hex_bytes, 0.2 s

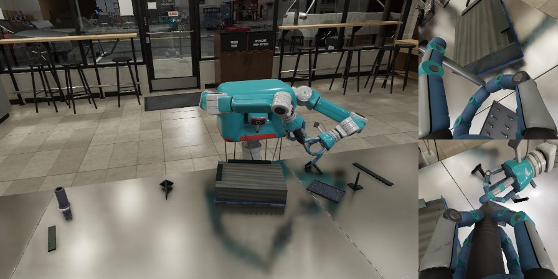R 374 515 1058, 51 79 35, 47 8 -88, 24, tips 0 -18 122, 15 0 123, 0 20 122, -23 0 122. L 444 637 1108, -84 53 -14, -21 -9 97, 0, tips 0 5 111, 75 0 122, 0 -6 111, -76 0 122. Base. Camera 793, -1 45 89, 100 3 0

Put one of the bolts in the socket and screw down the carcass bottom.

800800800800800800EC58008008008008008008008007F38008008007D48057F8800800800FFF800800800800800800800800800800800800800800800
